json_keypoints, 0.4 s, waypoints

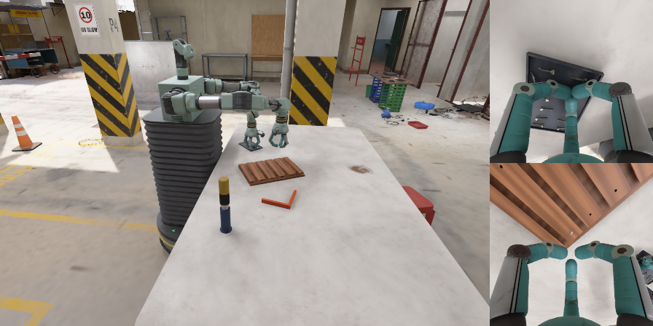R 589 -78 102, 0 0 -100, -67 75 0, 13, tips 0 -15 132, 12 7 132, -13 7 133. L 409 97 2, 0 -1 -100, -3 -100 1, 2, tips 0 10 131, 8 -4 130, -7 -4 130. Base. Camera 585 -1430 702, -13 88 -47, 99 14 0
{"right": {"points": [589.6, -78.1, 221.5, 600.3, -90.6, 101.5, 578.2, -66.0, 101.6], "thumb": [0.0, -14.7, 132.4], "index": [12.5, 7.1, 132.5], "middle": [-12.7, 7.1, 132.6]}, "left": {"points": [408.7, 97.6, 122.0, 408.2, 85.9, 2.0, 408.8, 107.8, 1.9], "thumb": [0.0, 9.9, 130.8], "index": [7.5, -4.3, 129.7], "middle": [-7.2, -4.3, 130.3]}, "base": [0.0, 0.0, 0.000]}

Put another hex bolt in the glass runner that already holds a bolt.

{"right": {"points": [589.6, -77.9, 221.4, 600.3, -90.4, 101.4, 578.2, -65.8, 101.4], "thumb": [0.0, -14.0, 132.5], "index": [12.2, 6.7, 132.5], "middle": [-12.3, 7.6, 132.1]}, "left": {"points": [409.0, 96.8, 126.6, 408.4, 85.8, 6.7, 409.1, 106.1, 6.5], "thumb": [0.0, 7.8, 130.3], "index": [4.5, -3.2, 129.0], "middle": [-4.3, -2.4, 129.1]}, "base": [0.0, -0.1, 0.000]}
